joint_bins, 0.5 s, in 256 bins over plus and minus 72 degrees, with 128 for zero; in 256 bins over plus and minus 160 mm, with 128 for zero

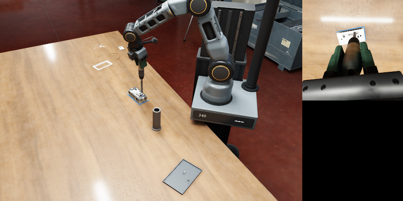R joints 89 18 107 -13 65 -43, 27 -393 221, -21 16 -96, 64 77 -1, 30. Torso joints 474. Base. Camera 1202 -32 934, -76 -20 -61, -25 97 0

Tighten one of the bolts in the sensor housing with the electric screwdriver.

128 128 128 128 128 128 0 128 128 128 128
